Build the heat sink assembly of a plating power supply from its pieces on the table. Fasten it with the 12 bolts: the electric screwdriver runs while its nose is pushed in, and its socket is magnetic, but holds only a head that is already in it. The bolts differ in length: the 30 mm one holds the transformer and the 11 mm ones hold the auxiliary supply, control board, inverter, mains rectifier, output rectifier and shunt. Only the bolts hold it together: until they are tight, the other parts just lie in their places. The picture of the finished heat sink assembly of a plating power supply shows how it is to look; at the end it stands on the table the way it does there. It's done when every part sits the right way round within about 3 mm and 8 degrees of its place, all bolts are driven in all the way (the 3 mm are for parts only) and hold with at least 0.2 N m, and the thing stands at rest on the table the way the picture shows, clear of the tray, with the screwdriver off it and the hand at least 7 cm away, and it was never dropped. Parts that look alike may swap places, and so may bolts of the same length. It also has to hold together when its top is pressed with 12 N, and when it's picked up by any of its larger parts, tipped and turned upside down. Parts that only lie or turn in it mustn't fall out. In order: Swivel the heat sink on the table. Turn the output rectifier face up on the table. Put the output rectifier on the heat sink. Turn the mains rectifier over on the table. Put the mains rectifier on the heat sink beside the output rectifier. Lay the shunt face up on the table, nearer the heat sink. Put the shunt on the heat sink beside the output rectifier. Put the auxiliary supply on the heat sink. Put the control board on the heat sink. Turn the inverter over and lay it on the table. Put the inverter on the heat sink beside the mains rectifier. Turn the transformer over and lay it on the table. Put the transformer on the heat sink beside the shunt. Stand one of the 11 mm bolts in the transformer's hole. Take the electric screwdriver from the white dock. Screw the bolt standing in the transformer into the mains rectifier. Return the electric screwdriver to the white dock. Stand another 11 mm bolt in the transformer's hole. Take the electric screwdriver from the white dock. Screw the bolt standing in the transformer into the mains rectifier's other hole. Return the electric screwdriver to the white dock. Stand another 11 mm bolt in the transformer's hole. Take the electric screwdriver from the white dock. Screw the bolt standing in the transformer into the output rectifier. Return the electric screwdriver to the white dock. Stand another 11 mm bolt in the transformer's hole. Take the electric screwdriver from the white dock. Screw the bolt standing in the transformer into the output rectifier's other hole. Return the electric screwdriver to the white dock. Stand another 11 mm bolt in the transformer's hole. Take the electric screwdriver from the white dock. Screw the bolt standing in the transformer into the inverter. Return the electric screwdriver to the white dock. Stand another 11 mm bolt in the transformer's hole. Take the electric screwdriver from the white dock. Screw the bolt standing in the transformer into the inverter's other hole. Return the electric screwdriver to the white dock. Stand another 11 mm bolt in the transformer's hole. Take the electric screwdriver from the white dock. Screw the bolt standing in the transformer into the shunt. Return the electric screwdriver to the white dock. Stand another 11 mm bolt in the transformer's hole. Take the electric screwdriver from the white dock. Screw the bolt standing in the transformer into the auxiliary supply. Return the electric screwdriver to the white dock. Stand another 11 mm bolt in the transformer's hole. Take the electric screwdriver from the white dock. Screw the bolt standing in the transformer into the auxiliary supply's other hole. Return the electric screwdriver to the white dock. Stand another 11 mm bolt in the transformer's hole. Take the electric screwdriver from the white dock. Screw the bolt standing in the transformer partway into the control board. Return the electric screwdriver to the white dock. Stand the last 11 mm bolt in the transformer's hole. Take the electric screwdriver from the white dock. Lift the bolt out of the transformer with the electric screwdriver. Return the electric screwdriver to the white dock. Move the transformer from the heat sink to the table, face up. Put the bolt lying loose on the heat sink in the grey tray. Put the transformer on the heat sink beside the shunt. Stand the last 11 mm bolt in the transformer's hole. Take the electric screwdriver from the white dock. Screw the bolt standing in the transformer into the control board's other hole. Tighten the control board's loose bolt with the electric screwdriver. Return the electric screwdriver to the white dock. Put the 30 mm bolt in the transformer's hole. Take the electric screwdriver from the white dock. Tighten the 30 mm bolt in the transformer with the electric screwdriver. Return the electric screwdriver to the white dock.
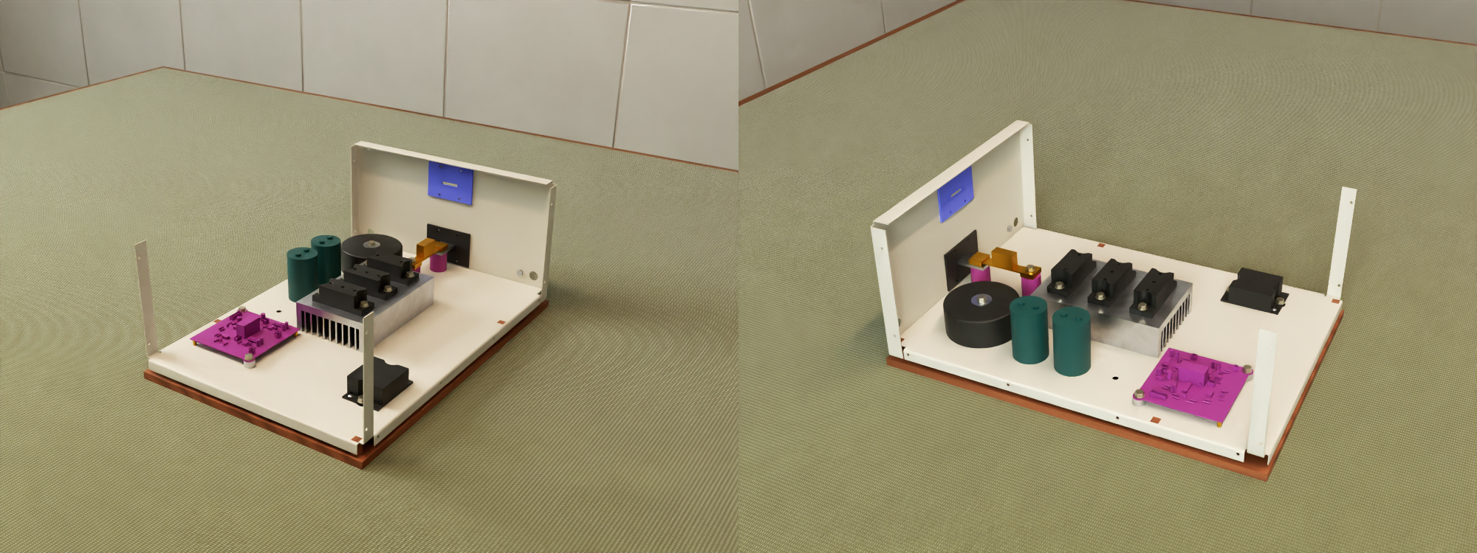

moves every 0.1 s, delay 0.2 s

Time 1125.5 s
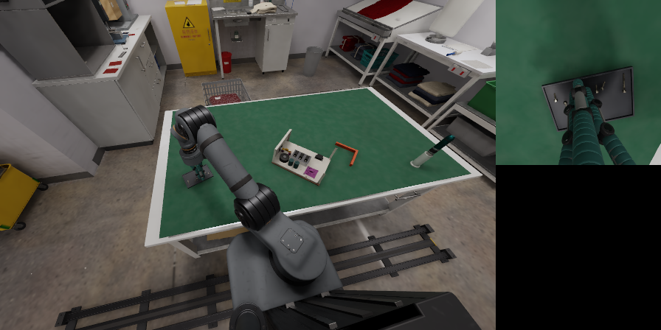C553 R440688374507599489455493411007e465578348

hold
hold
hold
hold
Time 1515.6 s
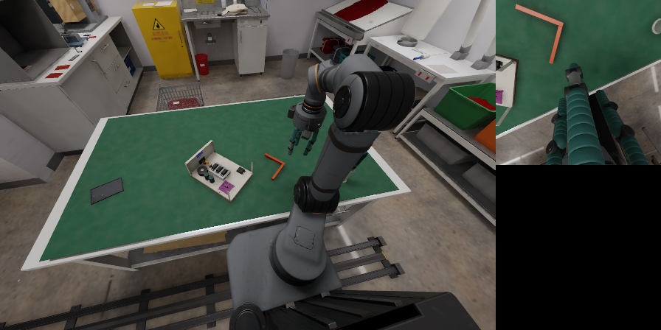C553 R555630372501600500589499546058e552539316

B500501500
B500507500
B500517500
B501528500
B501537500
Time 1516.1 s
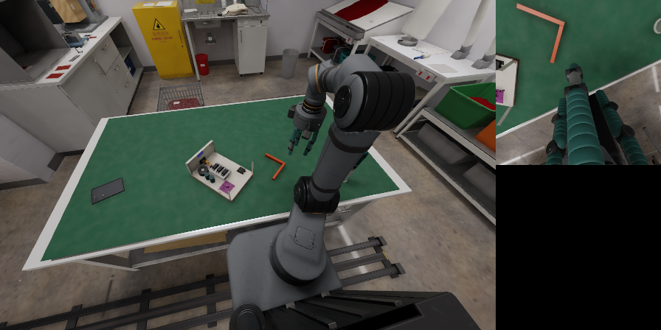C553 R555630372500600500589500545058e553539316

B501545500
B502551500
B501557500
B501562501
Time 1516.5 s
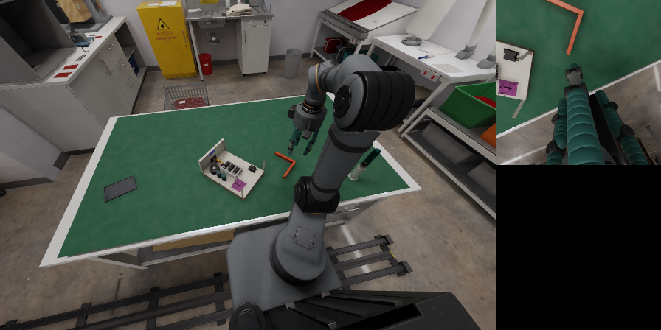C553 R555630372501600500589499545058e555539316

B502565501
B502567500
B502567500
B501565500
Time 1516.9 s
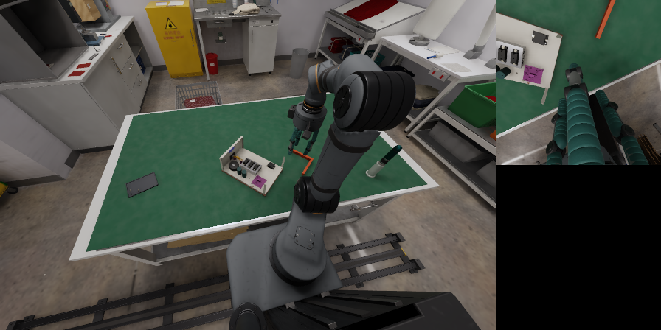C553 R555630372501600500589499545058e556539316

B501562500
B502558500
B502553500
B501546500
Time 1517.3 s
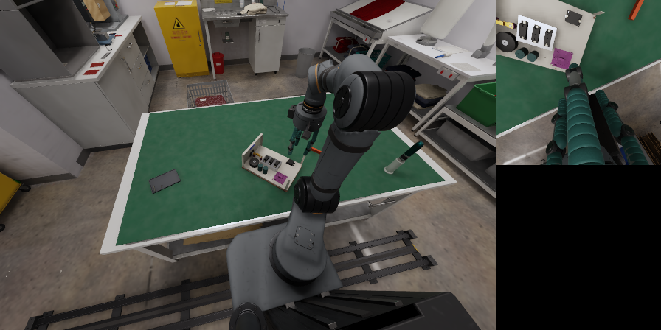C553 R555630372501600500589499545058e556539316

B501538500
B501529500
B500520500
B500510500
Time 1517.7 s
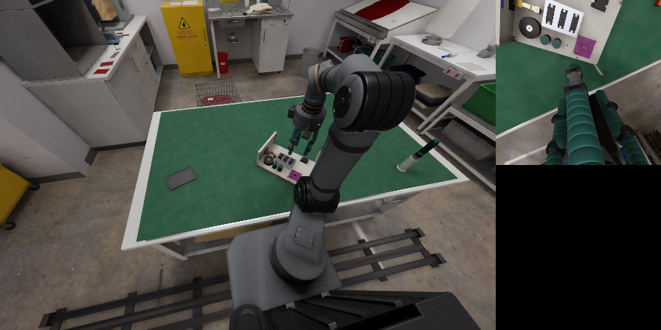C553 R555630372501600500589499545058e553539316

hold
hold
hold
hold
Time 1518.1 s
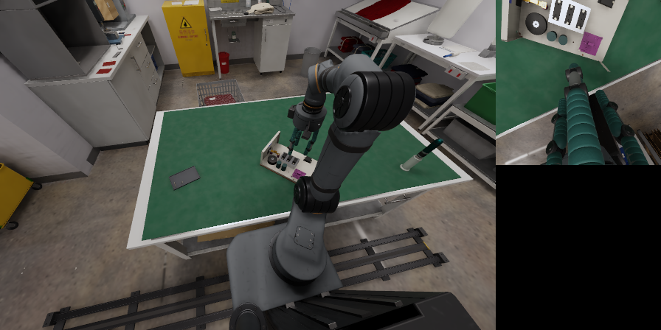C553 R555630372501600500589499545058e552539315

hold
hold
hold
hold
hold
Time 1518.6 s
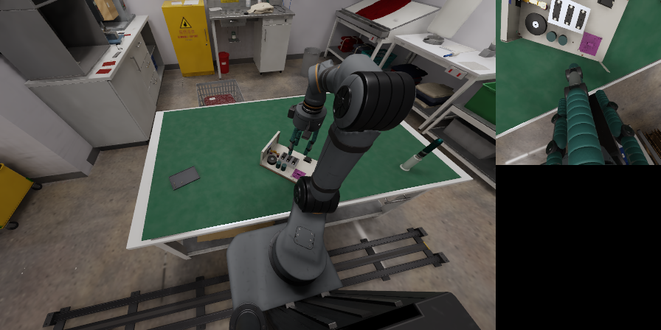C553 R555630372501600500589499545058e553539316

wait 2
R500500500500500500476
R496501500
R490504500
R479508500
R467512500
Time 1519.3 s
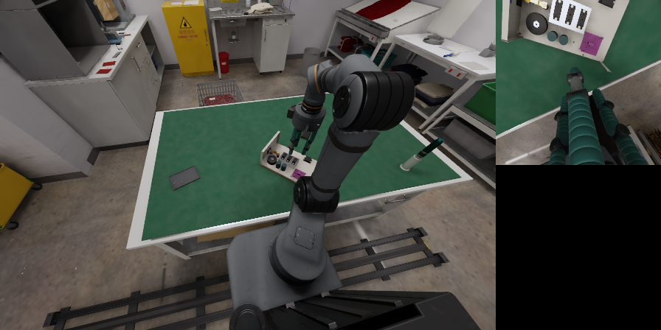C553 R554631372501600500589499546041e552539316

R458515500
R454517500
R453517499
R452518499
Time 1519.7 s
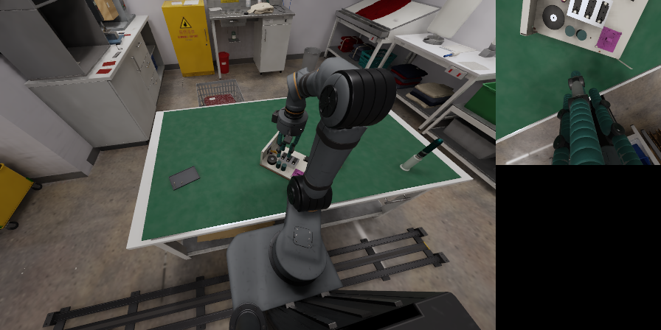C553 R539636372501600500589499545034e547539318

R451518500500500501500
R451518499
R452519499
R452519498
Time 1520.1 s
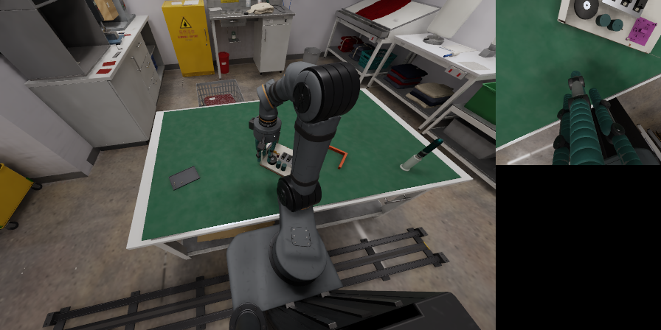C553 R518645372501600499589499545034e536540324

R452518498
R452517499
R451517499
R451517499
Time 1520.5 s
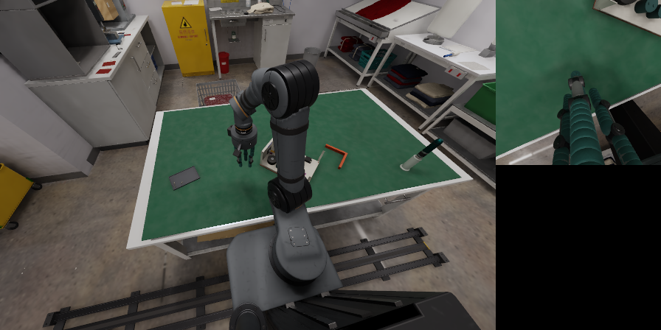C553 R497653371502600499589499545034e522542331

R451517499
R451518499
R452519499
R452519500
